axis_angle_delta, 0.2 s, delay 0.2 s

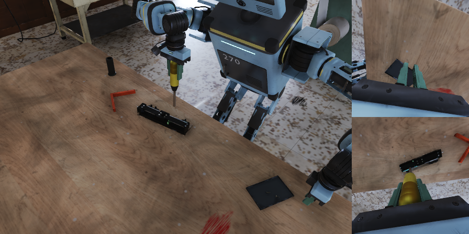R 470 -92 294, 0 0 -100, 5 -100 0, 35. L 487 519 96, 0 -14 -99, 100 5 0, 14. Base. Camera 1111 494 879, -54 -49 -68, -67 74 1

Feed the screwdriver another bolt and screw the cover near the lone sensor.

right position: 3.1 8.3 -0.3; rotation: 0.03 -0.01 1.00 9.7; gripper: 2.5
left position: 0.2 -1.8 -0.8; rotation: -0.10 -0.04 0.99 35.9
base: 0.0 0.0 0.0
